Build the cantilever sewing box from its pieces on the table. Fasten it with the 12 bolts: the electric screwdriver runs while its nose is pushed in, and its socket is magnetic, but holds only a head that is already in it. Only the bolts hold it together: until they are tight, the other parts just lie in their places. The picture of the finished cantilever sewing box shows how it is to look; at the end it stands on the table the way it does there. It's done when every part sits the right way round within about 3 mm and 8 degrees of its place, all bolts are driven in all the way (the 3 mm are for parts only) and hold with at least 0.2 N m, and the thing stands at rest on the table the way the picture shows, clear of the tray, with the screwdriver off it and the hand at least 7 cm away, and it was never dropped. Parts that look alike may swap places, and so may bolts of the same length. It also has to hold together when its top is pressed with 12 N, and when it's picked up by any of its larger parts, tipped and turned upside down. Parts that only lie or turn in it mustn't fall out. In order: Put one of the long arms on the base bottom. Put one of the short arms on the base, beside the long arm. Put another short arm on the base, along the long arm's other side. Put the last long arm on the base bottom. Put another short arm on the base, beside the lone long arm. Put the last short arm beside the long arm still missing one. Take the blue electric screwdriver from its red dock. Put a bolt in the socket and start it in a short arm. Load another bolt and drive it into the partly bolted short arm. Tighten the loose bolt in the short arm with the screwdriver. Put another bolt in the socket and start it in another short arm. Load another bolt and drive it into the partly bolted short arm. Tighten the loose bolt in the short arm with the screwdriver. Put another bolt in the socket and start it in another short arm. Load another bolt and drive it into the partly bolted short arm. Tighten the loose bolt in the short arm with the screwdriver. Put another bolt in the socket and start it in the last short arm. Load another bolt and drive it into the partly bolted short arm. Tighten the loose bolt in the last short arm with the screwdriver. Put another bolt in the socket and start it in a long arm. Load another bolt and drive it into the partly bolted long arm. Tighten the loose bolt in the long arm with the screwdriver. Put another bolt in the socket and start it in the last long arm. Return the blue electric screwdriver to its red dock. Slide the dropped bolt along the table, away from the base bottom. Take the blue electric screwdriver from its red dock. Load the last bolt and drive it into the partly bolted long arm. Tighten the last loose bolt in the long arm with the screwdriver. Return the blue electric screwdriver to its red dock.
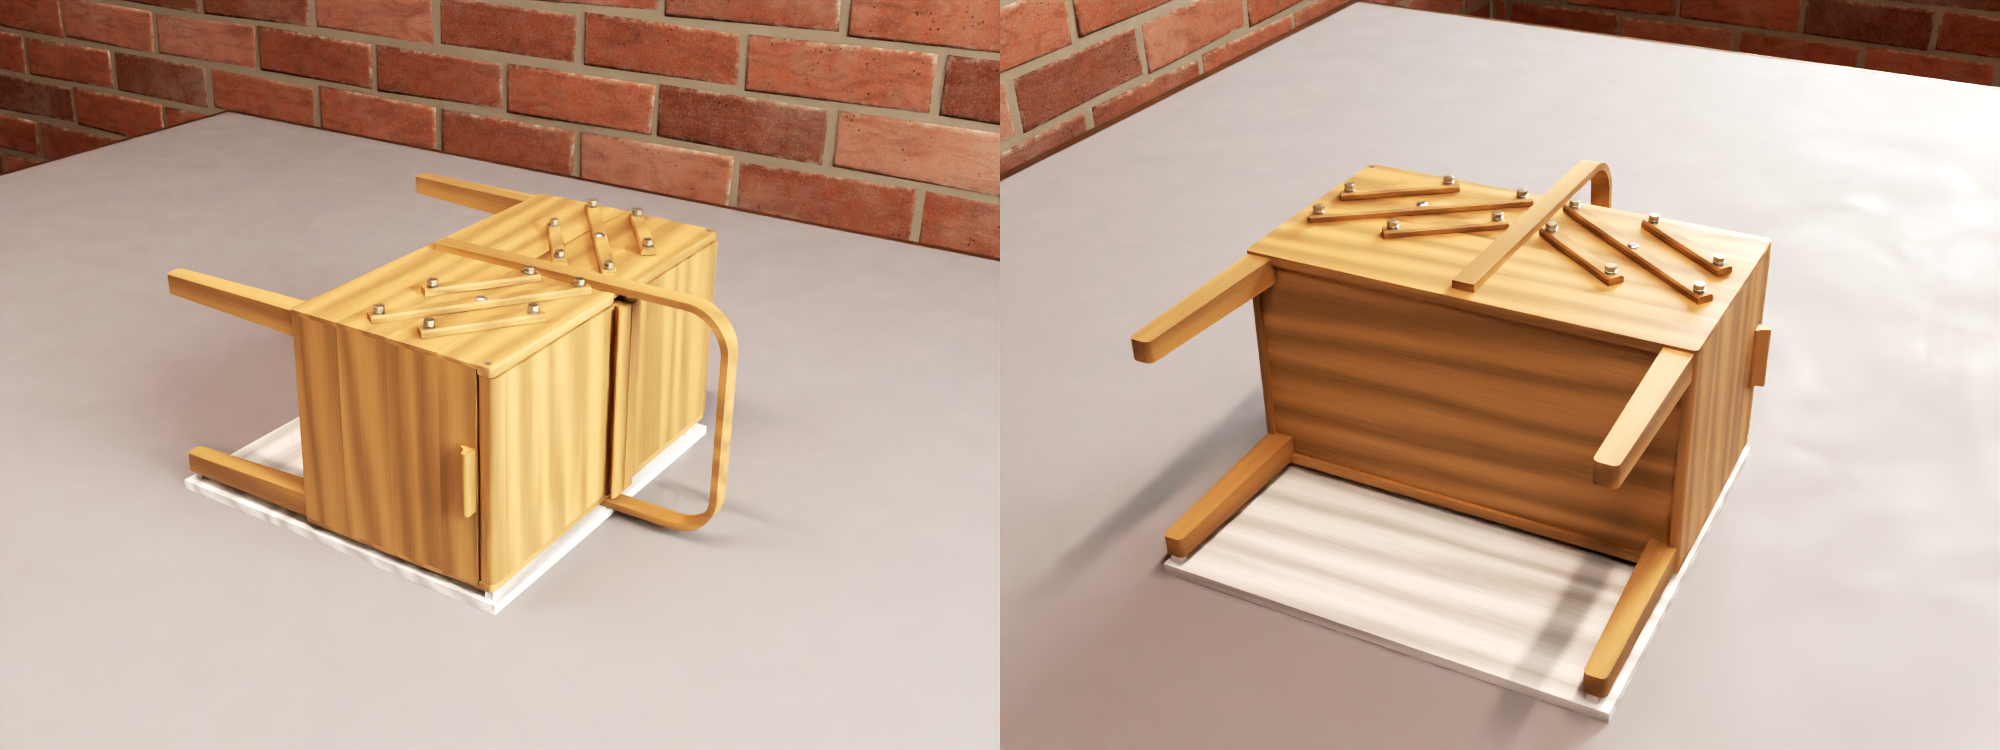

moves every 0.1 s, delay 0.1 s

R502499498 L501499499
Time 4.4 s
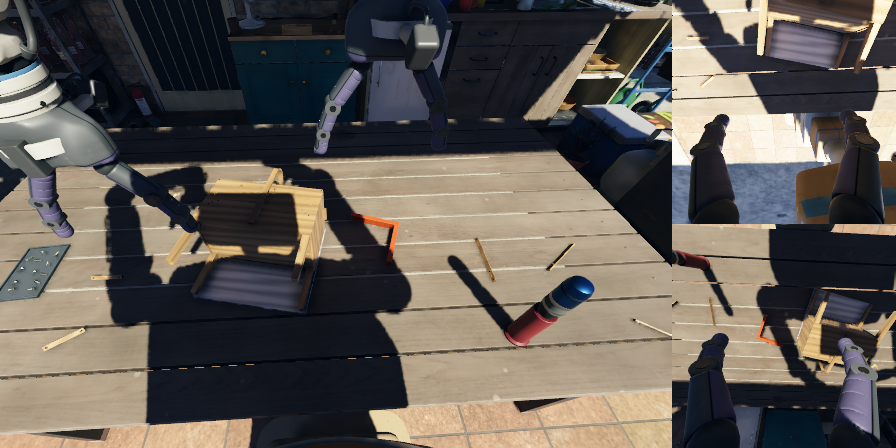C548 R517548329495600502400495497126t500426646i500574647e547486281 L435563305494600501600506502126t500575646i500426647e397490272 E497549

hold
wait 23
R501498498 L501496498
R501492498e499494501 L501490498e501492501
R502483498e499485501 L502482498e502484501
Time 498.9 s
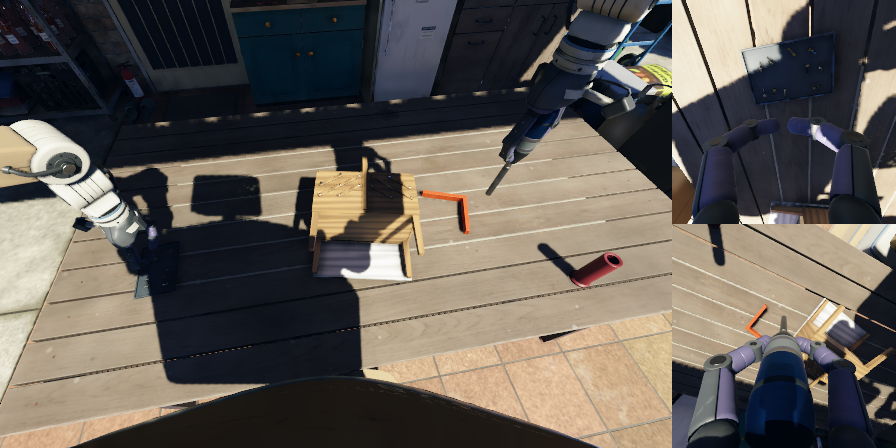C555 R582583350495600499412495453023t500479645i500518645e594503295 L397649328499600494492506599008t500512630i500488631e386543290 E500555

L500533498
L500523499
L501512499
L501505499
hold
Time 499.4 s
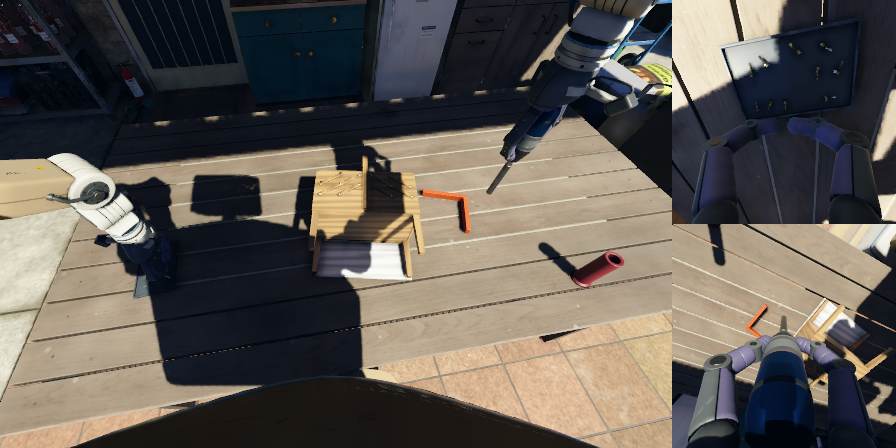C555 R582582350496600499412495453023t500479645i500518645e594502295 L397660328499600494492506600008t500512630i500488631e389551291 E500555

hold
hold
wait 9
L500500498499498502500
L499503499498494504500
L499507500497490506500
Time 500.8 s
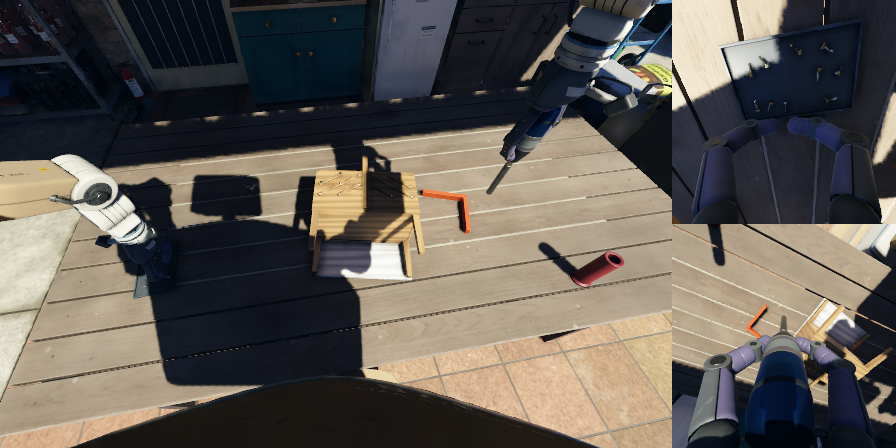C555 R582582350496600498412495453023t500479645i500518645e594502295 L397661328497600493488507599008t500512630i500488631e391552293 E500555

Ri500470485 L498509500496488508500
L498509499496488509500
L498508499497489508500
L499505499499493506500
L499502498
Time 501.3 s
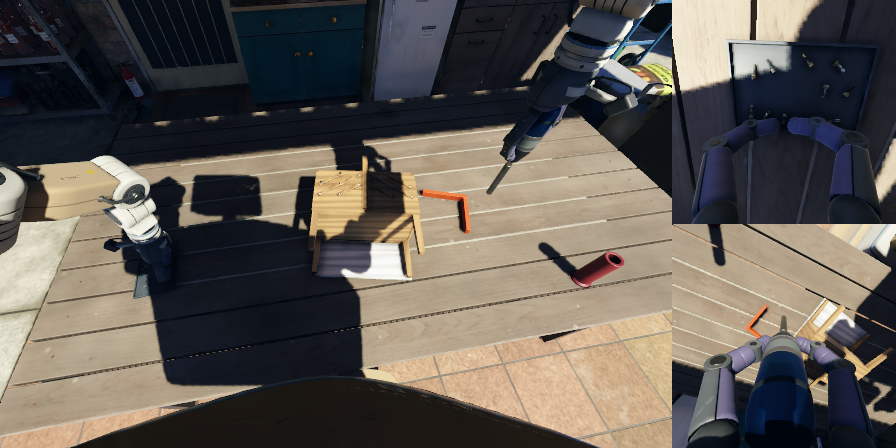C555 R582582350496600498412495453023t500479645i500518645e594502295 L396666329487598486469510595008t500512630i500488631e401558296 E500555

L500499498500499501500
hold
hold
hold
L500499498
L500500499
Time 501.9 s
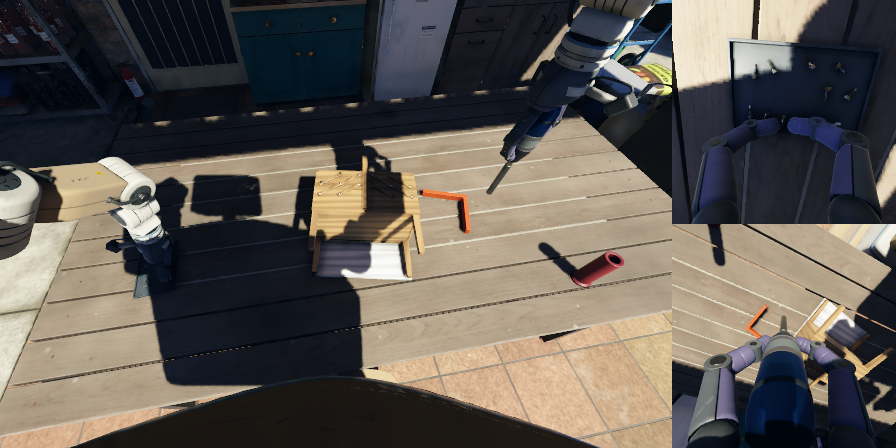C555 R582582350495600498412495453023t500479645i500518645e594502295 L396666329485598485468509594008t500512630i500488631e403560297 E500555

L501501498
L501501498
L500501498
L500501498
L500498498
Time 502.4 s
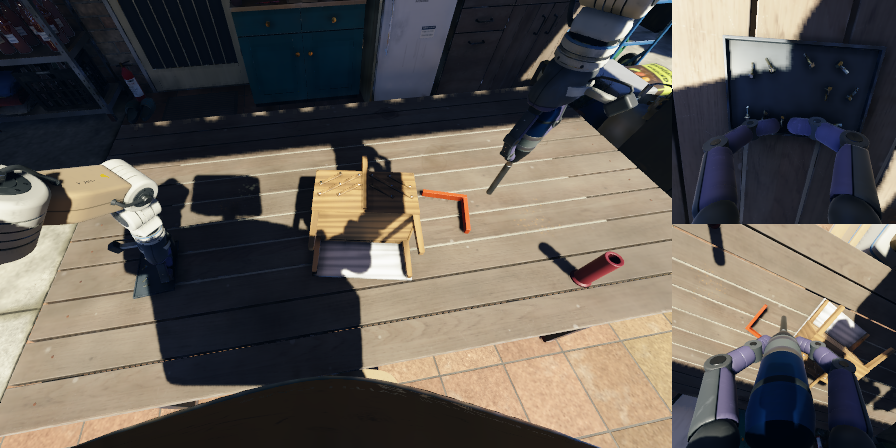C555 R582582350495600498412495453023t500479645i500518645e594502295 L396668329485598485468509594007t500512629i500488630e405561297 E500555

Lt500501501
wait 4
Lt500500501i500501500
L500498497t500496500i500505500
hold
Lt500496500i500505500
Lt500496500i500505500
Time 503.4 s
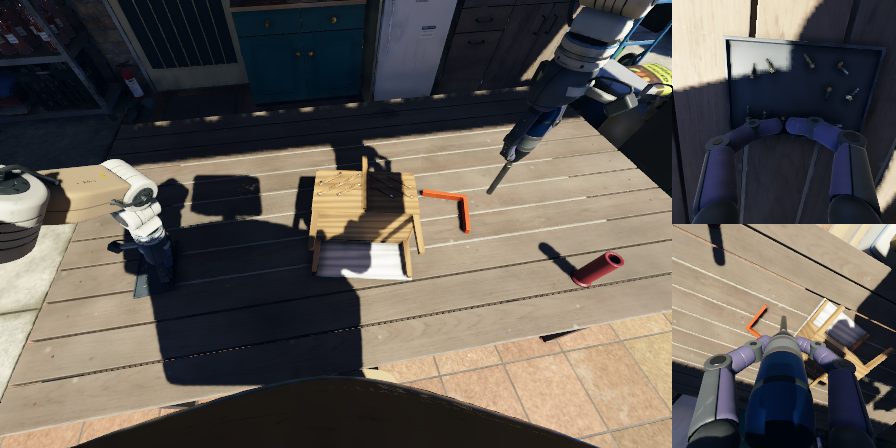C555 R582582350495600498412495453023t500479645i500518645e594502295 L395667329485598485468509594002t500509630i500491631e405561297 E500555

hold
Lt500500499i500502499
Lt500499498i500505497
hold
Lt500497498i500505497
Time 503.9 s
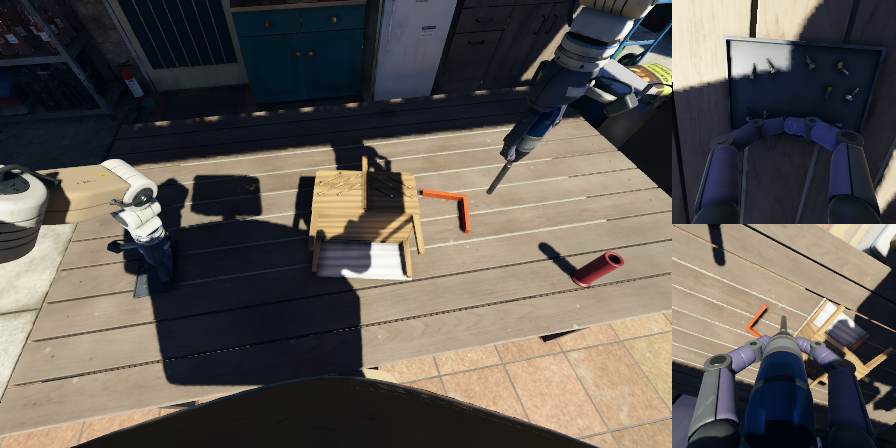C555 R582582350495600498412495453023t500479645i500518645e594502295 L395667329485598485468509594000t500508630i500494631e405561297 E500555

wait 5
R495498497 L501495498
R488498495 L501490498500499500500
R481498493 L500481497502493499500
R477498493e489496502 L500472497505484496500
R475498493 L503465497508475491500
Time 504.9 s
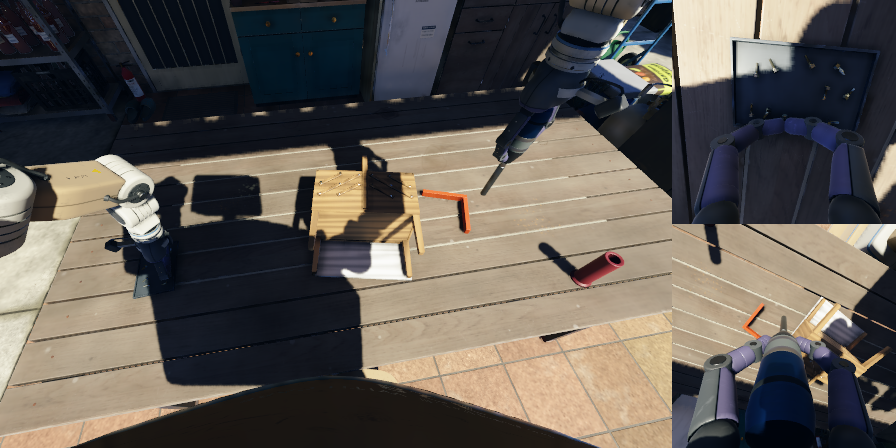C555 R578582349496600499412495453023t500479645i500518645e593502295 L396664329486598486464508593000t500508630i500494630e401558297 E500555

R474498492 L509461498510467487500
R475498492 L519467497509466486500
R475498493 L530475497507468485500
R475499493 L537482497505471484500
R474499493501500501500 L539484497503472484500
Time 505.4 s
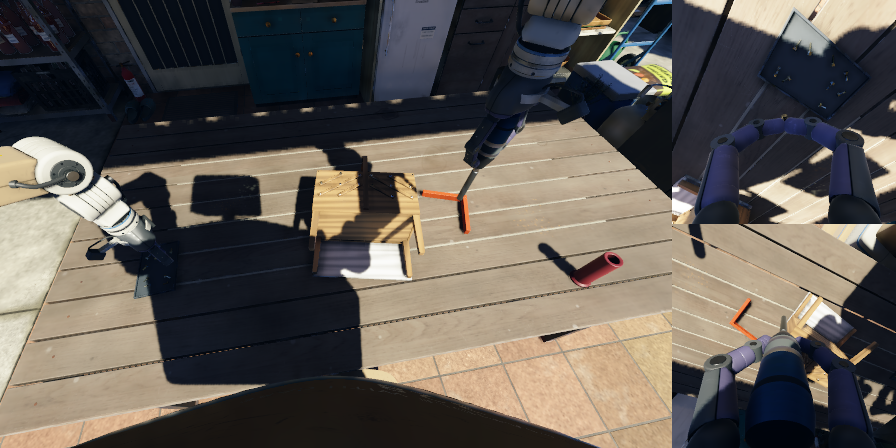C555 R563583346496600498412496453023t500479645i500518645e587501297 L407647331513599502420509559000t500508630i500494630e379549283 E500555

R475499493 L538486497502473484500
R476498492e484499502 L538487497501474483500
R476498492500500501500 L539486497500475482500
R476497492e481495499 L539486497499475482500
R475498492 L540486497498476481500e496505492
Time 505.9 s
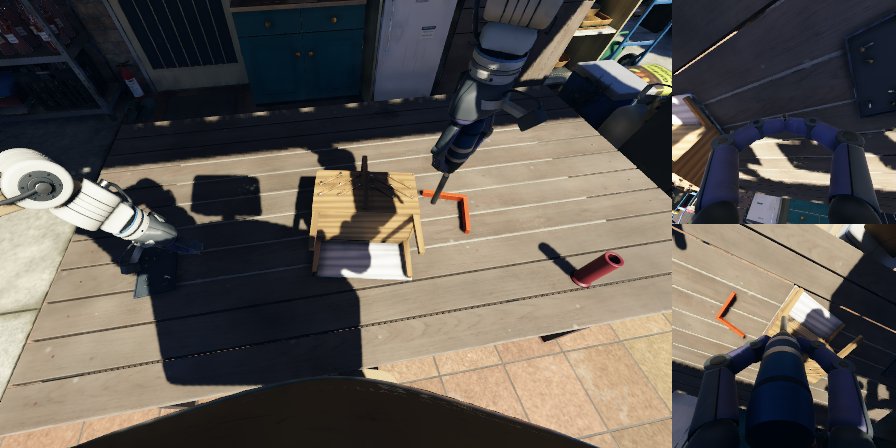C555 R550582343495600499412495453023t500479645i500518645e580500297 L427639332536592517407534517000t500508630i500494630e374552276 E500555

R476498492 L541485496497476480500
R476498492 L540486496495477480500
R476499492 L541487496494478479500
R475499492 L541487497494479478500
R476498492 L539487497493480479500
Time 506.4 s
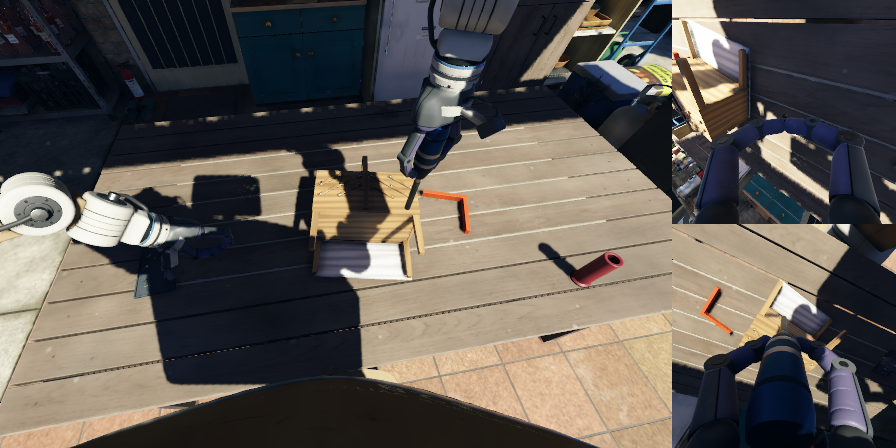C555 R537583340495600499412495453023t500479645i500518645e573500298 L445632332555579529423561480000t500508630i500494630e373555273 E500555

R478498492 L540487497492480478500
R482498494 L540487497491481477500
R489499496 L540487497490482477500
R496498498501500501500 L538487496490484477500i500504498e508518500
L539487497489484476500
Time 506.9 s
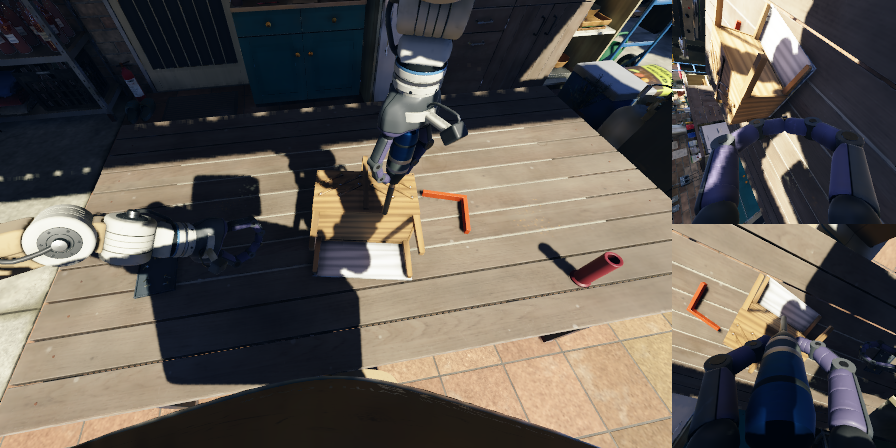C555 R527583338495600499412495453023t500479645i500518645e566501298 L464626332570560540464577448000t500508630i500495630e375564271 E500555

L539487497488485476500
L540486497487487475500
L539488496487488475500
L539488496487489476500
L540488496486490475500
